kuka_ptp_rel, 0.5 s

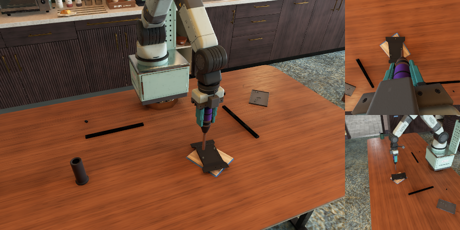R joints 0 37 6 100 -5 43 4, 500 12 980, 1 0 -100, 8 -100 0, 37. Camera 1099 -329 1505, -76 28 -59, 35 94 -1

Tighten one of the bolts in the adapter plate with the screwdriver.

PTP_REL {A1 -0.51, A2 0.72, A3 0.13, A4 0.49, A5 -0.36, A6 -1.22, A7 -0.11}
GRIP(27.1)
